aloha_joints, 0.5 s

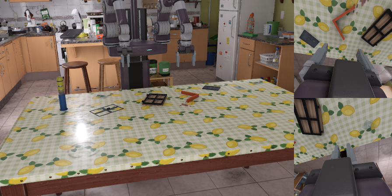R joints -12 3 40 111 1 26 20, 347 -126 215, 0 1 -100, -16 -99 -1, 24. L joints 10 15 37 93 0 34 -10, 425 254 210, 0 0 -100, 0 -100 0, 94. Torso joints 752. Base. Camera 2122 -319 602, -93 17 -33, 19 98 -3
[0.176, 0.267, 0.643, 1.631, 0.001, 0.601, -0.177, 1.00, -0.210, 0.048, 0.705, 1.929, 0.015, 0.461, 0.357, 0.26, 0.752, 0.000, 0.000, 0.000]

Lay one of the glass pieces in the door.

[0.176, 0.267, 0.643, 1.632, 0.000, 0.600, -0.176, 1.00, 0.154, 0.158, 0.748, 1.862, 0.003, 0.371, 0.408, 0.25, 0.752, 0.000, 0.000, 0.000]
